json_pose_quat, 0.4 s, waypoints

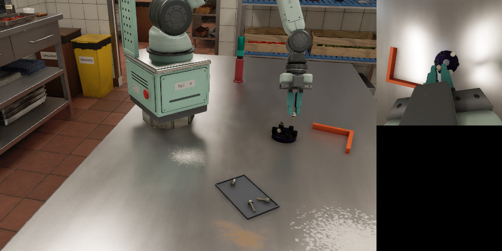R 282 -344 851, -24 -31 -92, -79 61 0, 13. Camera -539 -1012 1318, 47 76 -46, 85 -53 0
{"arm": {"position": [0.282, -0.344, 0.851], "rotation": [0.180, 0.430, -0.880, 0.087], "gripper": 0.013}}

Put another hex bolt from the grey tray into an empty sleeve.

{"arm": {"position": [0.294, -0.337, 0.824], "rotation": [0.199, 0.420, -0.880, 0.096], "gripper": 0.000}}
